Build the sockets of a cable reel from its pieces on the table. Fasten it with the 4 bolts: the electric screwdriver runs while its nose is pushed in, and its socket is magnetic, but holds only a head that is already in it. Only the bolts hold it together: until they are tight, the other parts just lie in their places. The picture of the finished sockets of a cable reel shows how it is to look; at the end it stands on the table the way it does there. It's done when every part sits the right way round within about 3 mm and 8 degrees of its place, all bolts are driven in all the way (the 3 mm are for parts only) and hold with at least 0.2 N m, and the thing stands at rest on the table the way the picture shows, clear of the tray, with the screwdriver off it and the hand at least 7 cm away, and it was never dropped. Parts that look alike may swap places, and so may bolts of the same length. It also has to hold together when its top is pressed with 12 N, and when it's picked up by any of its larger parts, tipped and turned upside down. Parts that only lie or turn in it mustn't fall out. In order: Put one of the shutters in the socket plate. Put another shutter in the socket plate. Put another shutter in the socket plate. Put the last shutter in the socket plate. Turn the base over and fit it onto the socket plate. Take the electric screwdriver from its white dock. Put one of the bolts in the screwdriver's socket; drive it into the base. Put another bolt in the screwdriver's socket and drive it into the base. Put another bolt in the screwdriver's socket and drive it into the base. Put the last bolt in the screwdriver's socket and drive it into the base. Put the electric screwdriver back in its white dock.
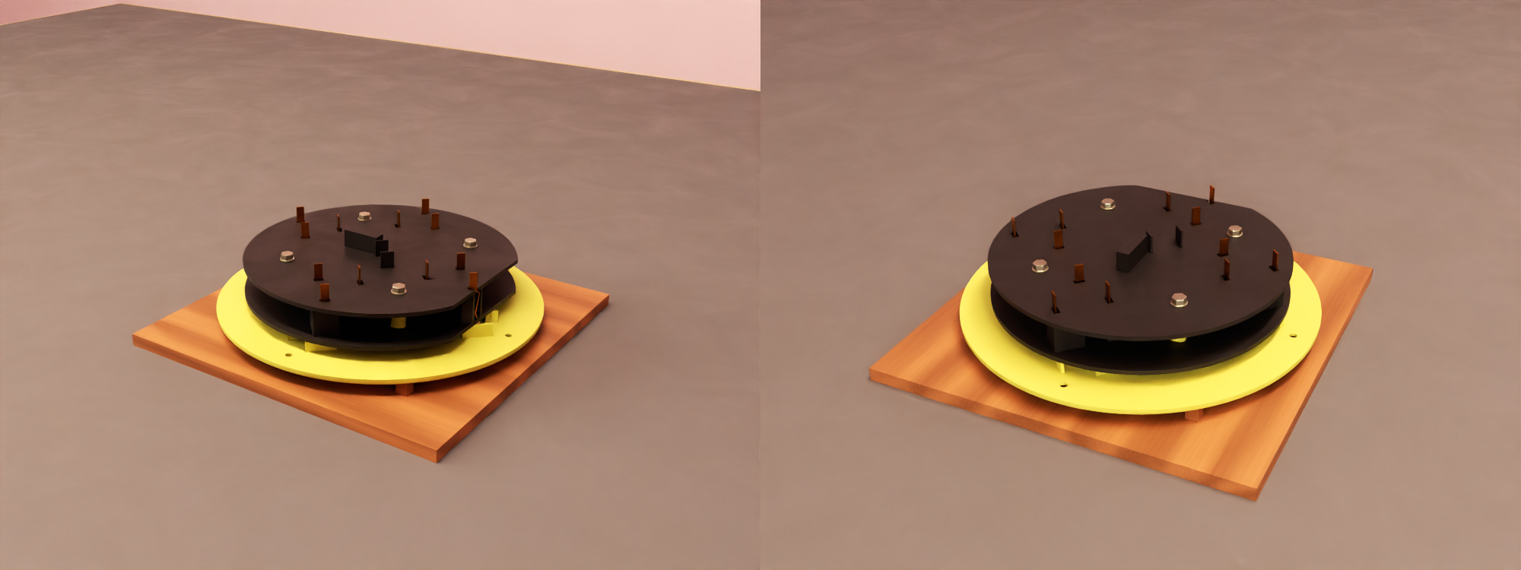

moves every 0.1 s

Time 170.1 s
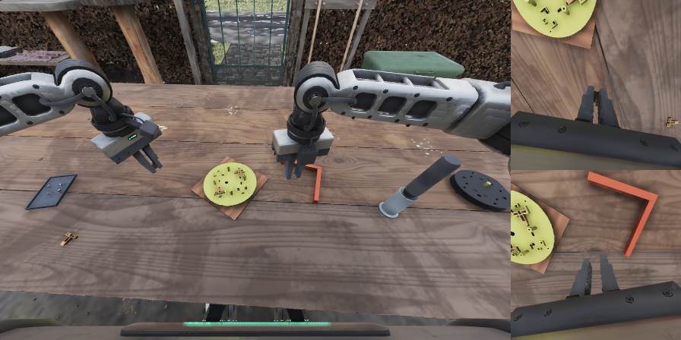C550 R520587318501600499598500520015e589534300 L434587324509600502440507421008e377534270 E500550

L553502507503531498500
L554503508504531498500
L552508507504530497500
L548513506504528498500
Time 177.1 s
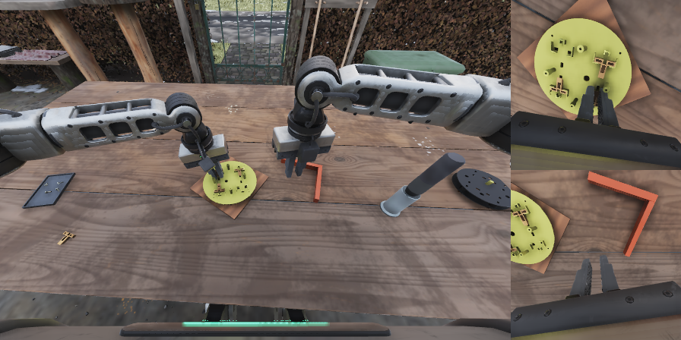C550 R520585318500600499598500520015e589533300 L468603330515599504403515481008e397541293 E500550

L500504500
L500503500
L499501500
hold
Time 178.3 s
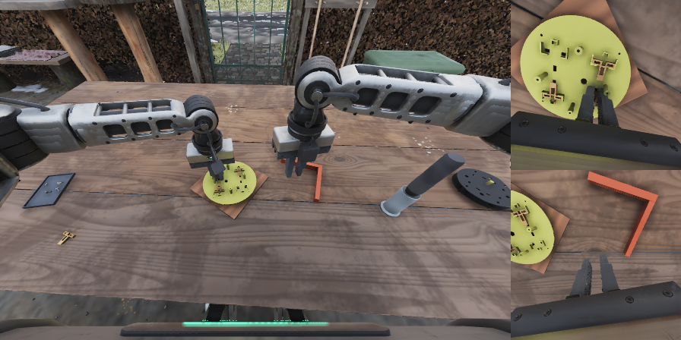C550 R520585318501600499598500520015e589533300 L468605329500600502402500481009e404541297 E500550

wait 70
L500502500
hold
hold
hold
hold
hold
hold
hold
hold
hold
hold
L500502500500500500514
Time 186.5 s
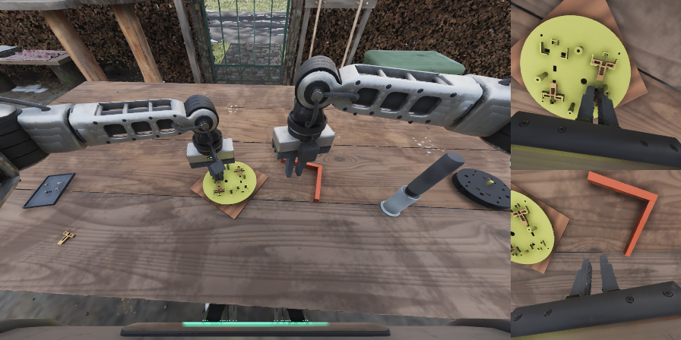C550 R520585318500600499598500520015e589533300 L468605329499600501402500481009e404541298 E500550

L500502499500500500507
L500502499
hold
L500497499
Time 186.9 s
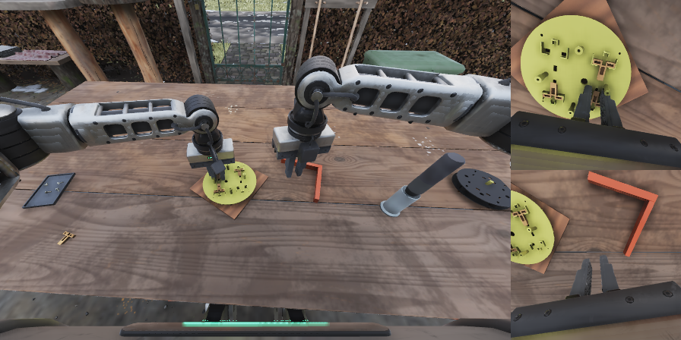C550 R520585318500600499598500520015e589533300 L468605329499600501402500481015e404541298 E500550

L500487500e500490501
L496474499500496500500
L488465494500489500500
L478466489500481500500
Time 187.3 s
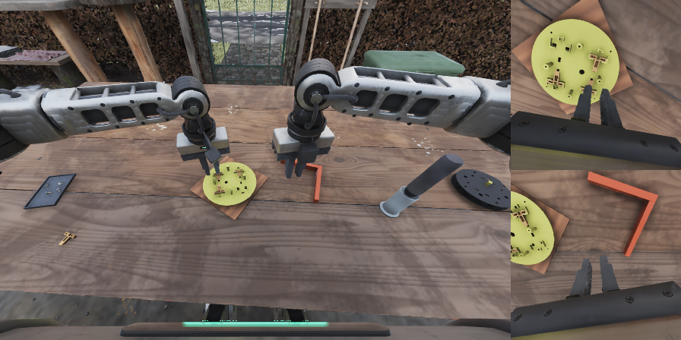C550 R520586318500600499598500520015e589534300 L465594327499600501405500470015e401536296 E500550

L467476484500473500500
L461486480500468499500
L460490480499466499500
L461492480499466500500
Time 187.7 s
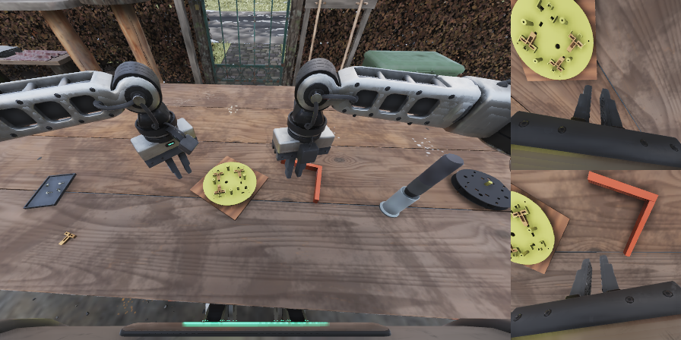C550 R520586318500600499598500520015e589534300 L450587320500600501426501433015e387533284 E500550

L462496479500466500500
L462498479500466500500
L461499479499466500500
L461500479499466499507
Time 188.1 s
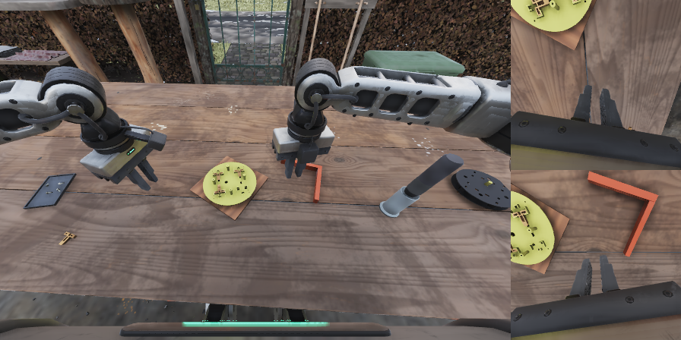C550 R520586318500600499598500520015e589534300 L431586309500600501476501403017e375532267 E500550

L461502479500466499500
L461503479500466500497
L461505480499466500500
L461507481499466500503
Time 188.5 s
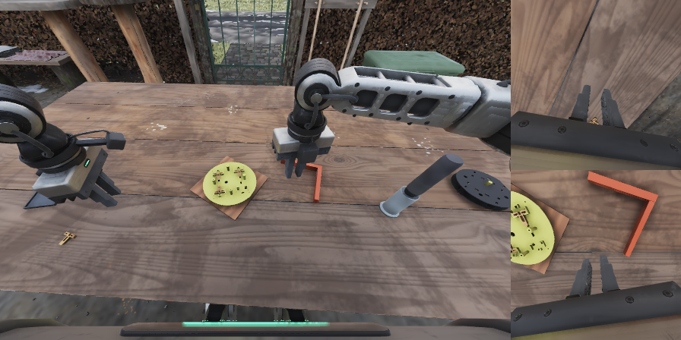C550 R520586318500600499598500520015e589534300 L413588300500600501529500404019e368531246 E500550

L462508480500466500500
L462509480500467500500e499500457
Re500498500 L461511480499467500500
L461513480499467500500e504499462
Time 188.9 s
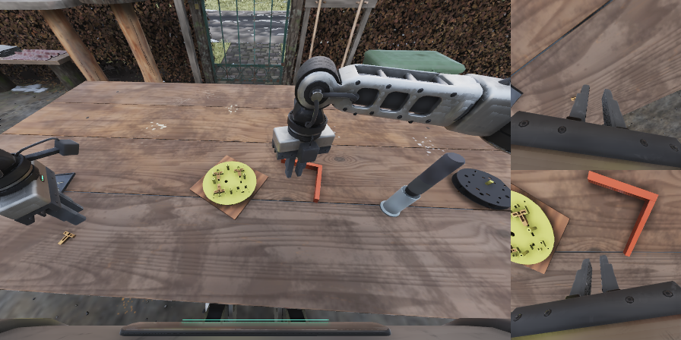C550 R520585318500600499598500520015e589533300 L396592290501600500573500432022e367529226 E500550

Re500498500 L462515480500467500500
L466517482500470500500
L472519486500476500500e504498482
L480521490500483501500
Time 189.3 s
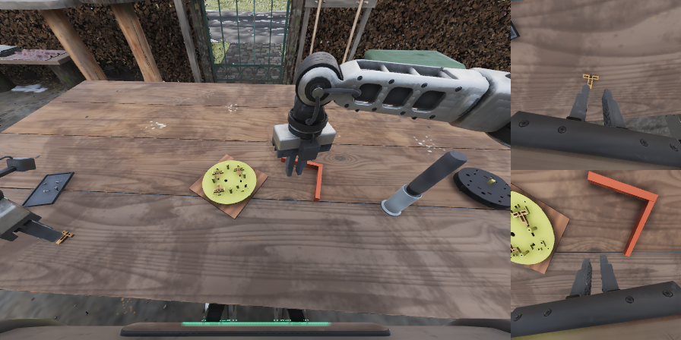C550 R520584318500600499598500520015e589531300 L382599283501600500595499467022e370527214 E500550

L490518496500491501500
L497513498
L500506499500500500500
hold
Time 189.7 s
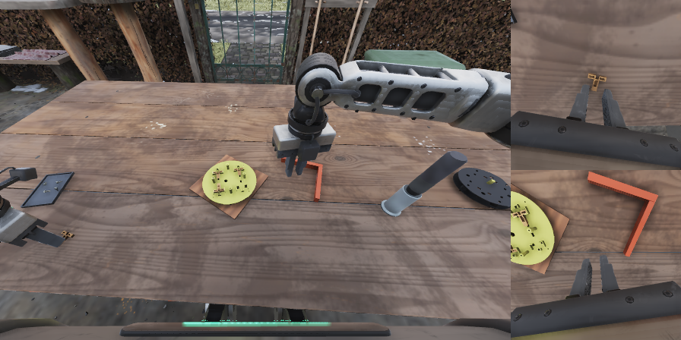C550 R520584318500600499598500520015e589531300 L381603282500600500596500472022e370527214 E500550

hold
hold
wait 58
L499504501
L498509502500501500500
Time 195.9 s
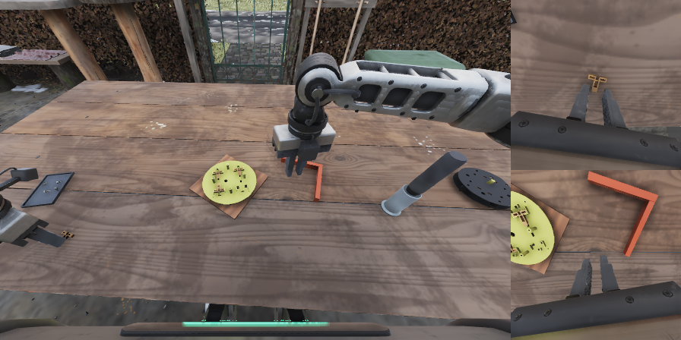C550 R520584318500600499598500520015e589531300 L381604282500600500596500472022e370527214 E500550

L498511502
L500510501
L501506500
L500502500500500500494
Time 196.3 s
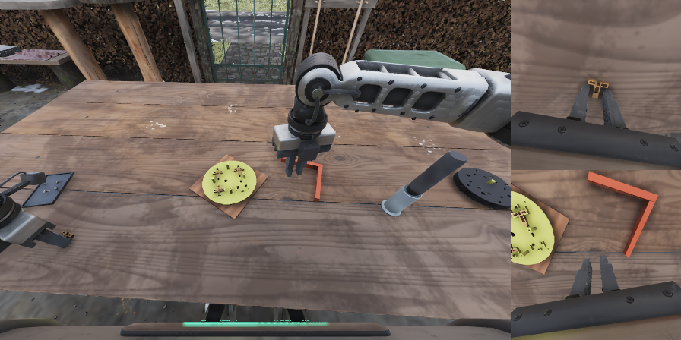C550 R520584318500600499598500520015e589531300 L380608283500600500596500471022e369527216 E500550

hold
hold
L500501500500500500494
hold
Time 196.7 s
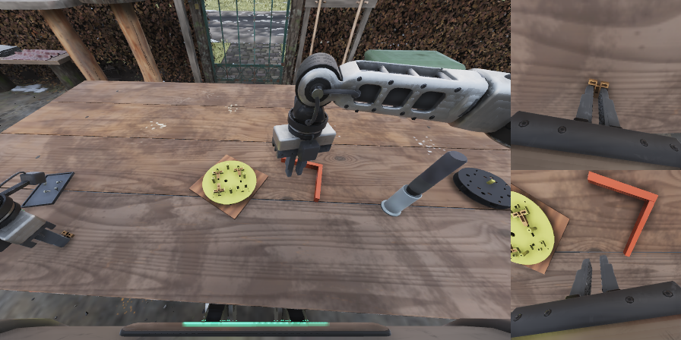C550 R520584318500600499598500520015e589531300 L380608283500600500596500471011e369527216 E500550

L500501500500500500497
hold
L500501500500500500497
L500500500
L500494500
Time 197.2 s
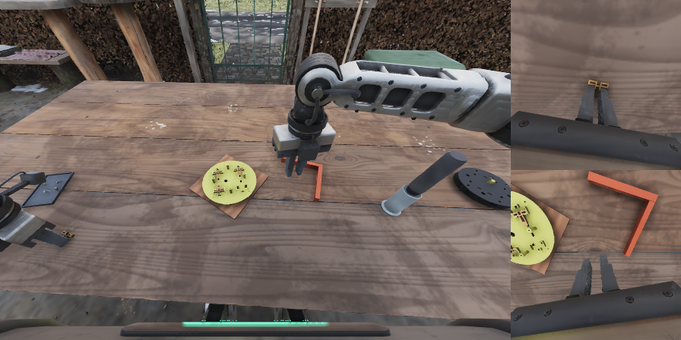C550 R520584318501600499598500520015e589531300 L380607283500600500596500471008e369527216 E500550

L501484501500500500504
L510473504500507500500
L523467509500516499500
L535470513500524499500
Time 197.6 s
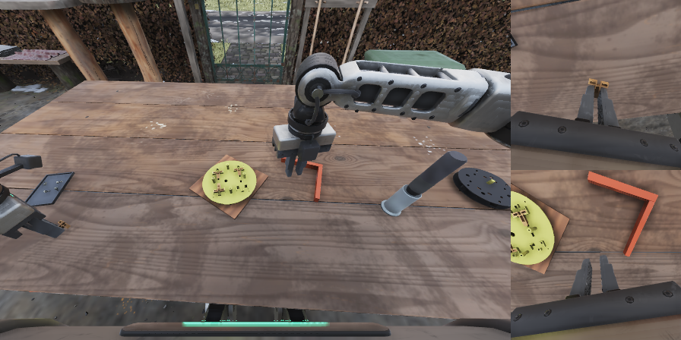C550 R520584318501600499598500520015e589531300 L387595286501600500590499456008e369527216 E500550

L543477516500530498500
L546484517501533498500
L547487518501533498500
L547488518501533498500
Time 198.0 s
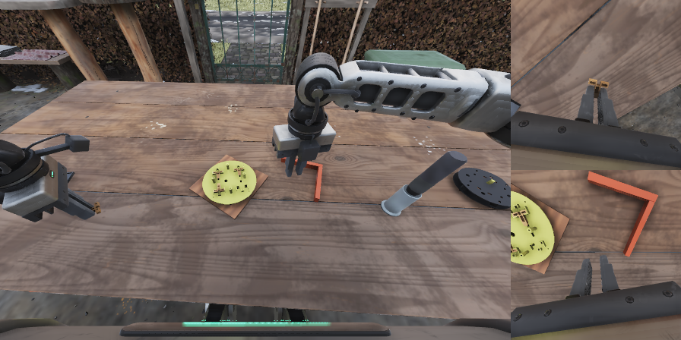C550 R520584318501600499598500520015e589531300 L408588293503600500557498418008e367529230 E500550

L546490519502533498500
L546492518502533498500
L547493518502533498500e509502549
Re501500500 L546495517503533498500
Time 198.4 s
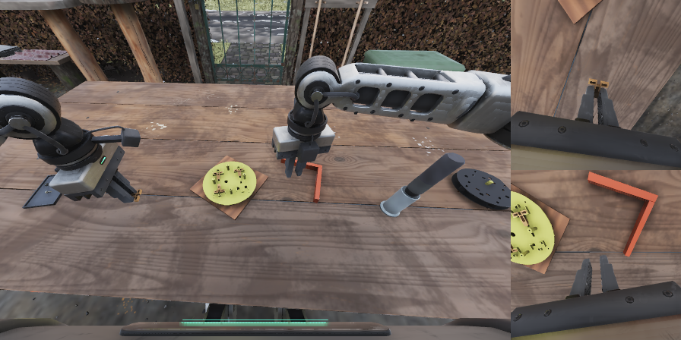C550 R520585319500600499598500520015e589532300 L428586302506600501509500400008e369533252 E500550

L545497517503533498500e516501547
L545498517503533498500
L545499519504533498500
L545503518504533498500
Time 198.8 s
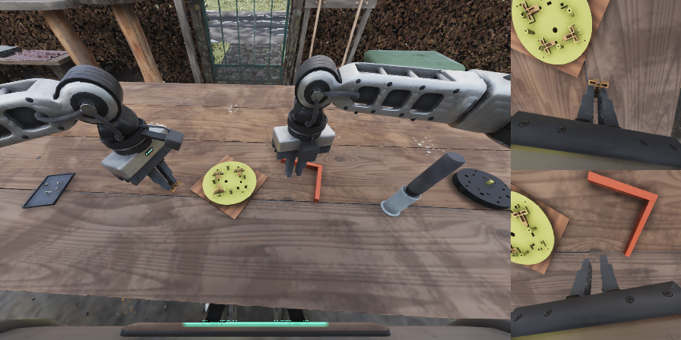C550 R520585318501600499598500520015e589531300 L448585310509600502458505409008e378534273 E500550

L546504518504533499500
L546506518504533499500e533502538
L547507519505533498500
L546508519505532498500
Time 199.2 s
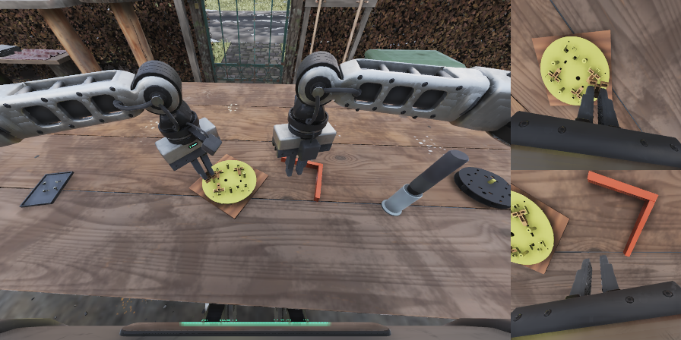C550 R520584318501600499598500520015e589531300 L466586317512599502423510437008e393534290 E500550

L545510518505531499500
L539514514504527499500
L531517510504521499500
L519517507503513499500
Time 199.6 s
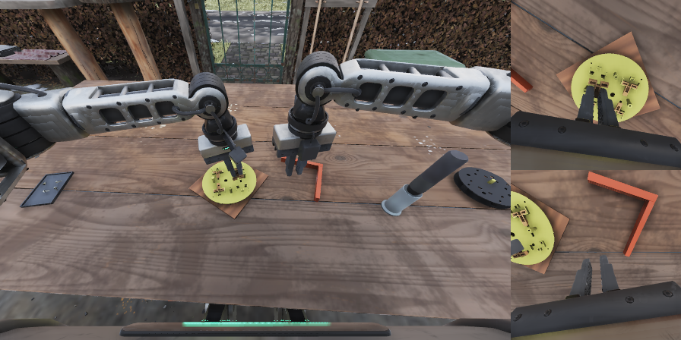C550 R520584318501600499598500520015e589531300 L485593324514599503404514477008e408538300 E500550

L508516503501506499500
L501511501
hold
L500500500
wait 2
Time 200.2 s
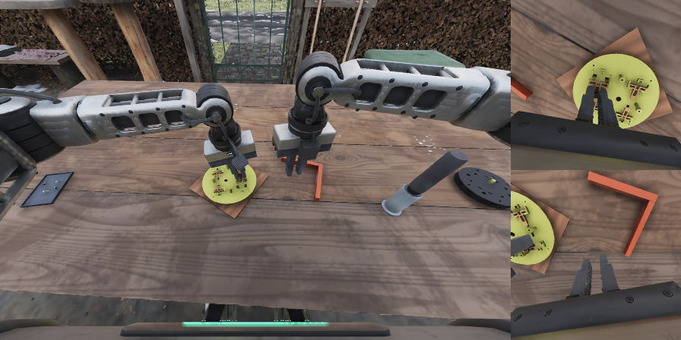C550 R520584318500600499598500520015e589531300 L486596325515599503403515480008e409540300 E500550

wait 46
L500503499
L501505499501500501500
L501506499
L501506499
